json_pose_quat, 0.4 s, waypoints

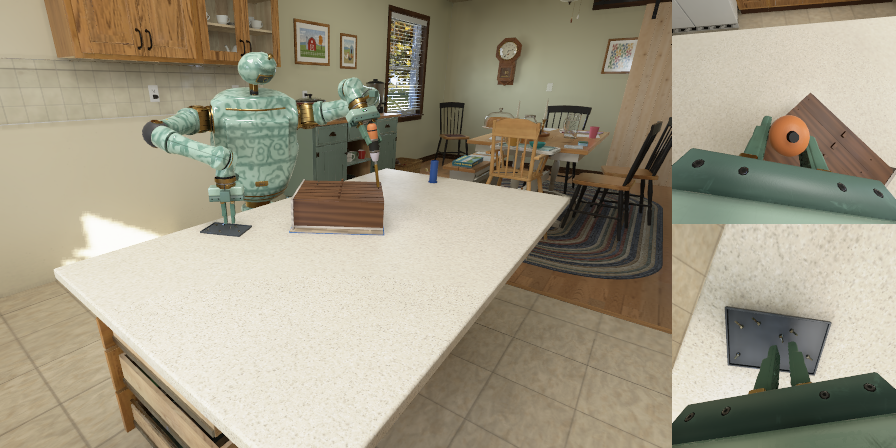R 577 -186 798, 0 0 -100, 22 98 0, 14. L 635 329 1053, 56 21 -80, 20 -97 -11, 35. Base. Camera 1854 -268 1240, -88 33 -35, 35 94 0
{"right": {"position": [0.577, -0.186, 0.798], "rotation": [0.000, 0.110, 0.994, 0.000], "gripper": 0.014}, "left": {"position": [0.635, 0.329, 1.053], "rotation": [0.085, -0.947, -0.079, -0.301], "gripper": 0.035}, "base": [0.000, 0.000, 0.000]}

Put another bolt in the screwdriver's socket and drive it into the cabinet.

{"left": {"position": [0.639, 0.342, 1.051], "rotation": [0.051, -0.953, -0.089, -0.284], "gripper": 0.000}, "base": [0.000, 0.000, -0.001]}
